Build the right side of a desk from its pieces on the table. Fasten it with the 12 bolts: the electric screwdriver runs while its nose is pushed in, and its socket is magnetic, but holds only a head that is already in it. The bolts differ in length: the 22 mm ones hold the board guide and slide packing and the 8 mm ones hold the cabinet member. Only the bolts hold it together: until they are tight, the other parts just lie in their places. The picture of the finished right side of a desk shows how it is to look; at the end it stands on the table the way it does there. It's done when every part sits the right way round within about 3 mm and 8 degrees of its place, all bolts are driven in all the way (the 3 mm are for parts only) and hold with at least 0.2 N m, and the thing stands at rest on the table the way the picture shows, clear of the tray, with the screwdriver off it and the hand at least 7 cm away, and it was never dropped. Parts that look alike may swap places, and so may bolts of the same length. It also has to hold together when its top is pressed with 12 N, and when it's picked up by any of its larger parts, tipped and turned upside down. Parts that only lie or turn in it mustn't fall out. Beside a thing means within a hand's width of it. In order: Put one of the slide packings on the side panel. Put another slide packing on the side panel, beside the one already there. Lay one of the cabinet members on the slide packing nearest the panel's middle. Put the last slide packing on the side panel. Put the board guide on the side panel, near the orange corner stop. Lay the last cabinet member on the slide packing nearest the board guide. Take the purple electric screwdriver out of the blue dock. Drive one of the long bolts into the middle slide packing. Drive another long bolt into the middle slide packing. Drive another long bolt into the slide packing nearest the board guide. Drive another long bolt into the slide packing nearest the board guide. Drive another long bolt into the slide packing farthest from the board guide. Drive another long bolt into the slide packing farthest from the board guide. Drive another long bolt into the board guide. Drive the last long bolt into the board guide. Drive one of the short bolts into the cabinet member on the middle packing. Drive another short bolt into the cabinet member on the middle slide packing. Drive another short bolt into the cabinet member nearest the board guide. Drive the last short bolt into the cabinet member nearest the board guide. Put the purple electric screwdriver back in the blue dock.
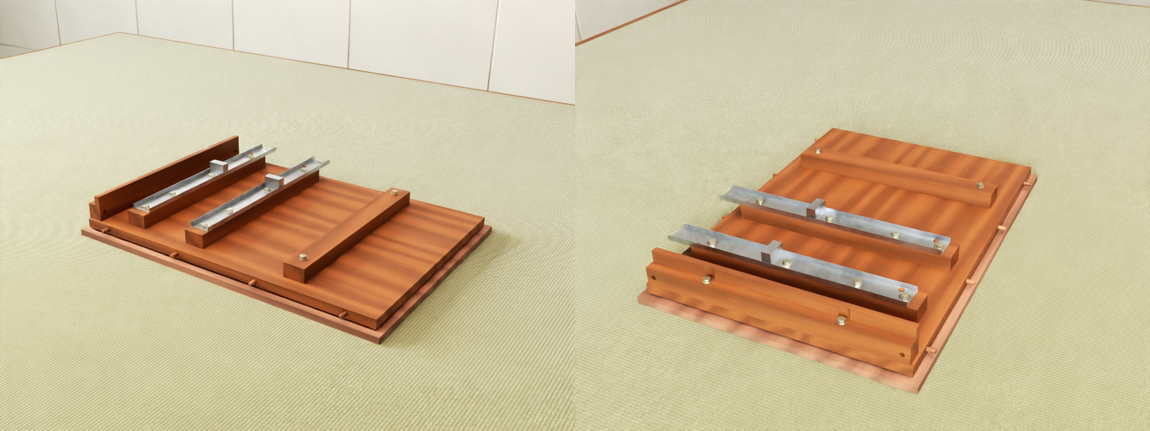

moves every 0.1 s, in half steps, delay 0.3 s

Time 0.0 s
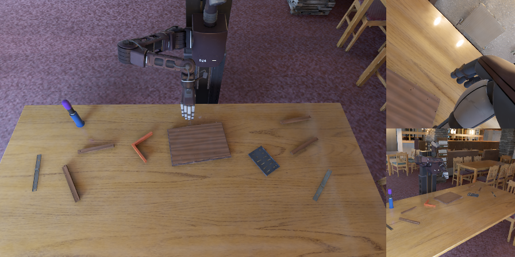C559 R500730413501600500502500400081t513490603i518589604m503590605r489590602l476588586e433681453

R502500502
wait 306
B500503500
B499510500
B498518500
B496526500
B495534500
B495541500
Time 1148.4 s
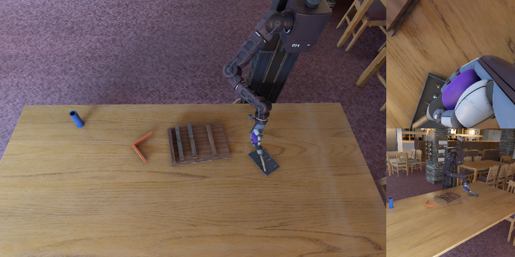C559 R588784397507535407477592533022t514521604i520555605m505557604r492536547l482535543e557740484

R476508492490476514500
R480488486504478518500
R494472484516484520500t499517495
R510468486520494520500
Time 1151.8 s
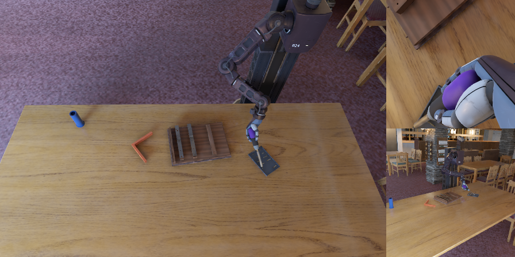C559 R582778400513538408454584528022t512521604i520554605m505557605r492536547l482535543e549731483

hold
hold
hold
Rt502516496
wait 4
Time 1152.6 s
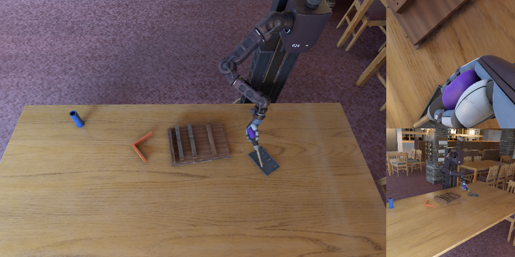C559 R582778400513538408454584528022t513521604i520554605m505557605r492536547l482535543e549731483

hold
hold
hold
hold
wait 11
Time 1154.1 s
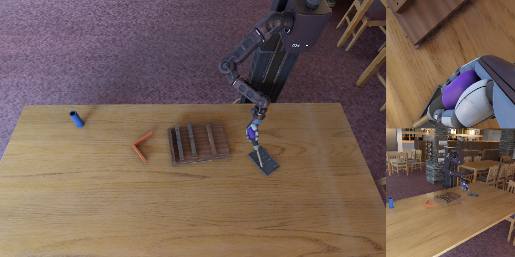C559 R582778400513538408454584528022t513521605i520555605m505557605r492536547l482535543e549731483

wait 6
Rt501516495
hold
hold
hold
hold
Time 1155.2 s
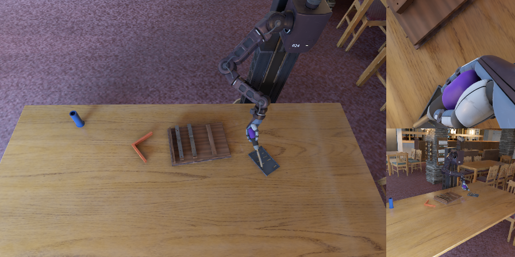C559 R582778400513538408454584528022t513521604i520555605m505557605r492536547l482535543e549731483

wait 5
Rt500516496
hold
hold
hold
Rt501516495
hold
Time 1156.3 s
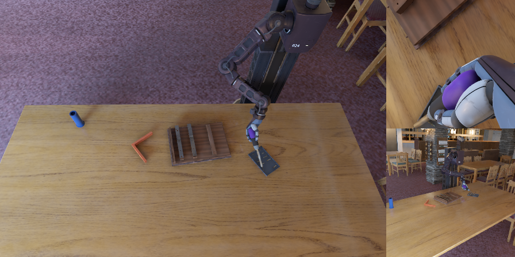C559 R582778400513538408454584528022t512521604i520554605m505557605r492536547l482535543e549731483

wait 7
Rt502516496
hold
hold
hold
hold
hold
hold
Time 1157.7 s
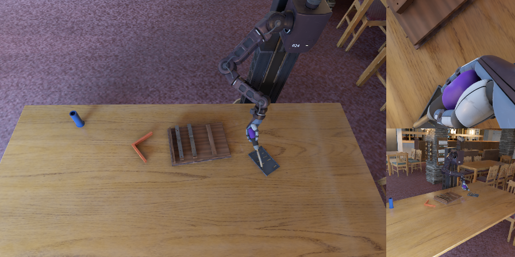C559 R582778400513538408454584528022t513521605i520555605m505557605r492536547l482535543e549731483

hold
hold
hold
hold
Rt501516495
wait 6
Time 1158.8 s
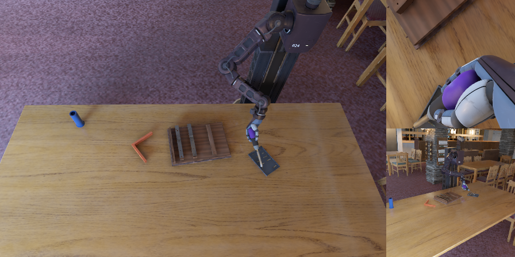C559 R582778400513538408454584528022t513521604i520555605m505557605r492536547l482535543e549731483

hold
hold
Rt501516496
Ri498492498
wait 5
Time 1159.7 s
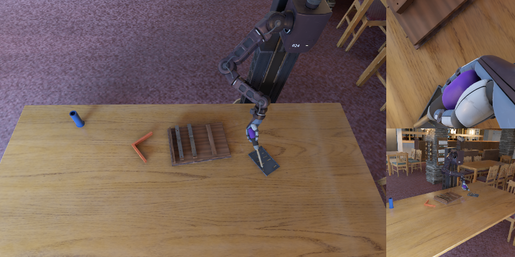C559 R582778400513538408454584528022t513521605i519555605m505557605r492536547l482535543e549731483

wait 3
Rt500516495
R504496502500502500500
R504494502502504496500
R504494500504506490500e496490492
R502490498508508484500t502516496e490478486
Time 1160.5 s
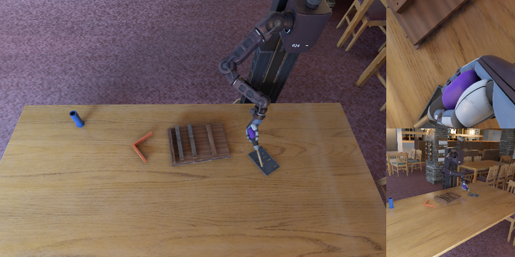C559 R582778400513538408454584528022t512521604i519555605m505557605r492536547l482535543e549731483

R500488498512512478500
R502484498516516474500e492476484
R502486500516518470500e490472484
R504484500516520468500
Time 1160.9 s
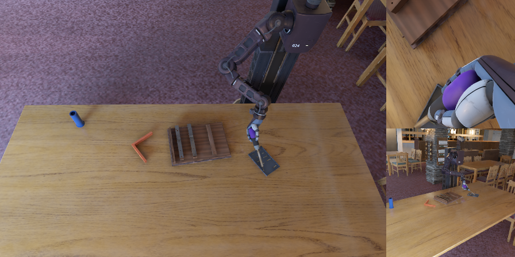C559 R582777400512540409462586533022t512521604i519555605m505557605r492536547l482535543e548728481

R502482498518520468500
R502482498518520468500
R502484498518520470500
R504484498516522470500t500516495e496486490
